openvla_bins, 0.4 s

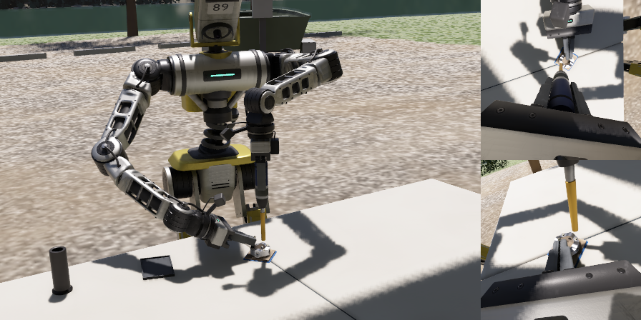R 26 211 1559, 87 32 37, 30 25 -92, 2. L 54 57 1492, 3 96 27, 5 -28 96, 33. Base. Camera 1435, -3 -96 -27

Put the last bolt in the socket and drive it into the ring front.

116 121 118 142 139 86 1 106 108 125 128 128 128 0 128 128 128
